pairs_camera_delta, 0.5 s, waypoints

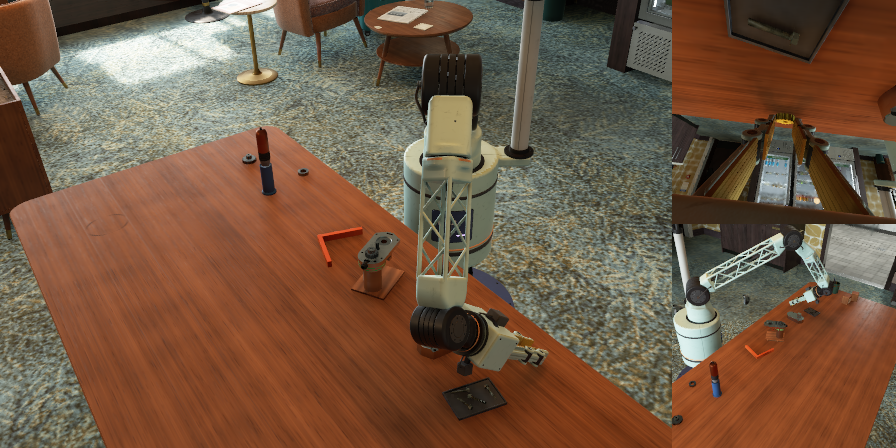R 433 280 1523, 70 26 67, -52 -46 72, 32. Base. Camera 1161, -6 -82 -57

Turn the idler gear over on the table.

position x=+5 y=-9 z=-1 rotation rx=-9.5 ry=-5.0 rz=+19.4 grip=-32
